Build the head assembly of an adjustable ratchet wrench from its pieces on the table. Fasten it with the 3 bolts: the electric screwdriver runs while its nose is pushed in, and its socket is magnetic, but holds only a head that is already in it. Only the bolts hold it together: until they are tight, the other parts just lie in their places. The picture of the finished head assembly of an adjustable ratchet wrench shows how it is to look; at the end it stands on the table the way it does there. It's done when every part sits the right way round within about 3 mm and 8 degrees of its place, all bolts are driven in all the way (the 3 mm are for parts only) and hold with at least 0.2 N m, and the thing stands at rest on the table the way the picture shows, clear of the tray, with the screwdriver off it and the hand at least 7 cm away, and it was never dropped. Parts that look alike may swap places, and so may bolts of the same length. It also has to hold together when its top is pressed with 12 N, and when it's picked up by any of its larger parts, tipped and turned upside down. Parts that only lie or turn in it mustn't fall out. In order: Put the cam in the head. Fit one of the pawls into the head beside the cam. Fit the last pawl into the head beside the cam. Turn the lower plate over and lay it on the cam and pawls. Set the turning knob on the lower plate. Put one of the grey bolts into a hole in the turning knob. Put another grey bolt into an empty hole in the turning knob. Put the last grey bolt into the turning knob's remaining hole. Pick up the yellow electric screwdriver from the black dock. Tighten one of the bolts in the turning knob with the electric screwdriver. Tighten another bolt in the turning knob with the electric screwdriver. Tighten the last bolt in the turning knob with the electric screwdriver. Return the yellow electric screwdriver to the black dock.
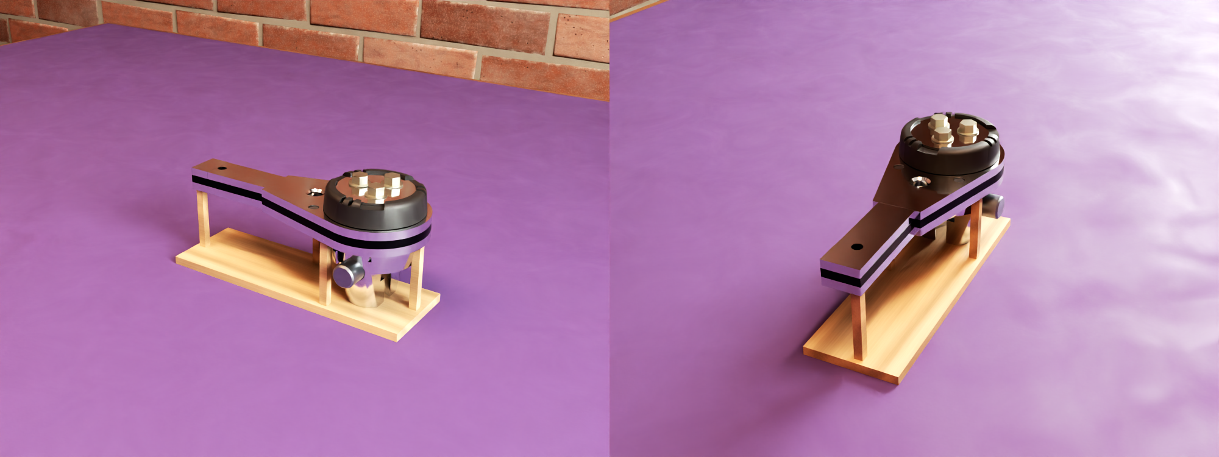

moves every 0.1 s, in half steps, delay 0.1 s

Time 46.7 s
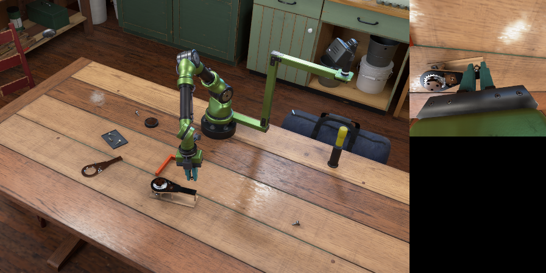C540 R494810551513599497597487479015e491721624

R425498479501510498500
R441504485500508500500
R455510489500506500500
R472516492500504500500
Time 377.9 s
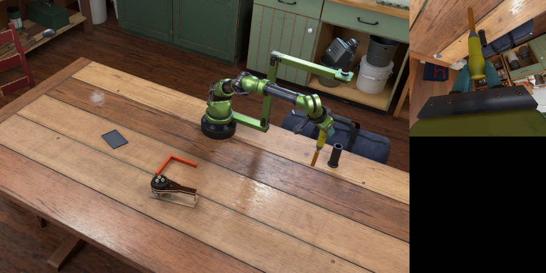C540 R620757563549580536447495584034e545730601

R413500441501518502500
R410502446501518502500
R411502448501520502500
R411502448501520502500
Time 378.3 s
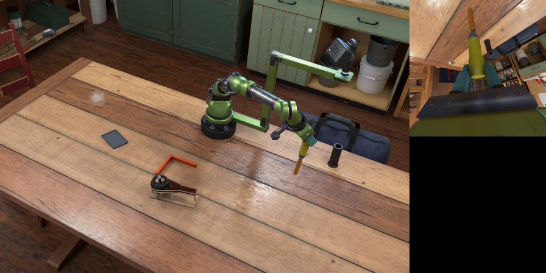C540 R601757551553580529459494591034e534729601

R410500450502520501500
R404500452502520501500
R399500456501520502500
R398500460500520500500
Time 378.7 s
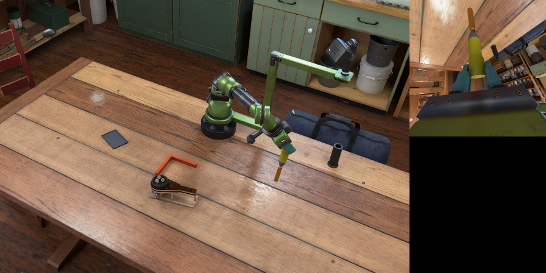C540 R583757542555580523472493596034e527729600

R398498468500520500500
R398498475500520500500
R399498483500520500500
R398500487500520500500
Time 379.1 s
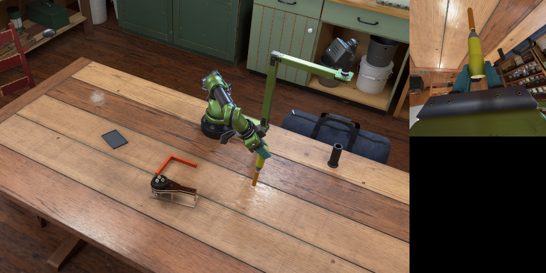C540 R558757535559580513488493599034e514728603

R397500492498520501500
R398500495498520501500
R398498500500522500500
R394498503499522498500
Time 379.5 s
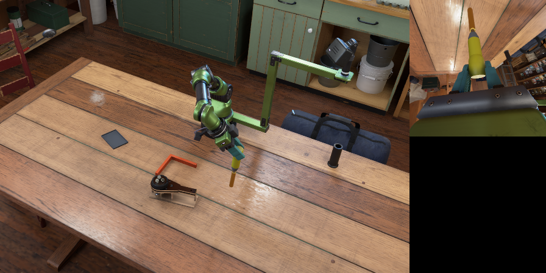C540 R536757534560580503504494600034e504726608

R395498507498520499500
R399498510498520499500
R398498514498522499500
R395498519498522499500
